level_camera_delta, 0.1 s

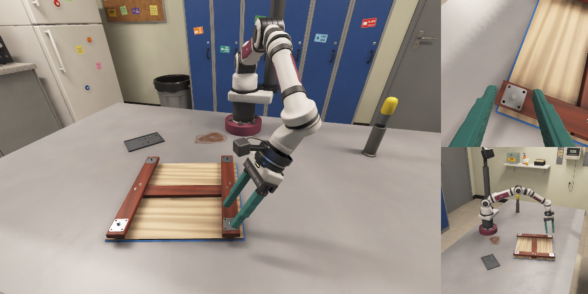R 19 360 312, -51 85 -14, -26 0 97, 48. Camera 434, -1 52 85, 100 2 0

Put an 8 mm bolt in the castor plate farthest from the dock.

R499497501500500500496
